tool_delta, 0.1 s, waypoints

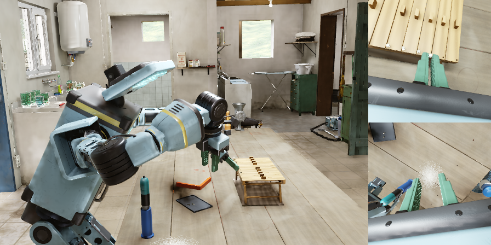R 70 352 1050, -1 94 33, 65 26 -72, 32. L 210 504 1457, 69 72 0, -1 1 -100, 6. Base. Camera 1416, -1 20 98, 100 3 0

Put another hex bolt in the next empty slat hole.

R501500501 L495500509501500502494 B500500500
